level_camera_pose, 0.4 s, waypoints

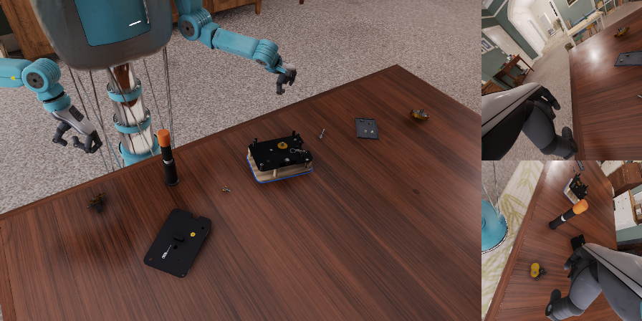R -452 728 746, -37 90 -21, 93 37 -8, 30, tips 16 16 107, 16 78 108, 6 44 74. L 175 822 1167, 10 99 -5, -57 2 -82, 25, tips 16 -19 106, 16 -74 108, 6 -44 74. Base. Camera 1698, 0 72 70, 100 0 0
R387682437463590479593537492030t500500500i500500500m500500500 L544706542510599495443502418025t500500500i500500500m500500500 B500500500

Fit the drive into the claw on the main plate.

R387686437483596478596521517029 L544706542510599496444502417026t500501500i500500501
